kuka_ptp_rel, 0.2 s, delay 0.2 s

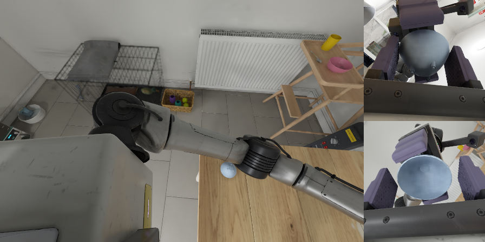R joints 17 44 -24 120 -5 6 108, 517 -189 248, 65 65 39, 66 -23 -72, 88. L joints 66 -7 -49 55 115 -87 54, 522 -183 251, -58 -77 -28, 31 -53 79, 66. Torso joints 493. Base. Camera 165 66 625, 4 49 -87, 100 -8 0

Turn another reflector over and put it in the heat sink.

R: GRIP(55.3)
L: GRIP(61.5)
